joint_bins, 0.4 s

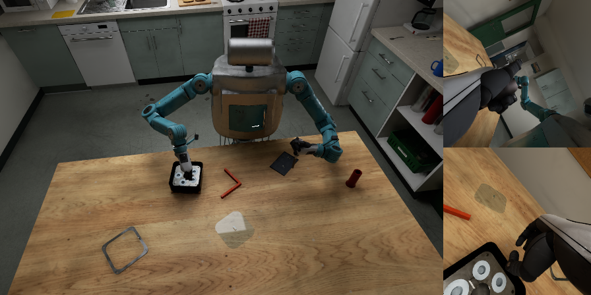R joints 35 61 -24 125 53 -76 28, 480 -291 901, 0 -1 -100, 97 26 0, 5, tips 18 32 107, 18 61 108, 7 43 74. L joints 19 40 -5 106 143 -79 30, 363 180 1054, -66 -68 33, -70 71 6, 0, tips 66 -95 79, 21 -31 69, 5 -32 59. Torso joints 251. Base. Camera 1193 -97 1902, -67 -3 -75, -2 100 -3

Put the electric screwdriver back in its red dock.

128 128 128 128 128 128 128 13 128 128 128 128 128 128 128 128 128 128 128 128 128 128 128 128 0 128 128 128 128 128 128 128 128 128 128 107 209 146
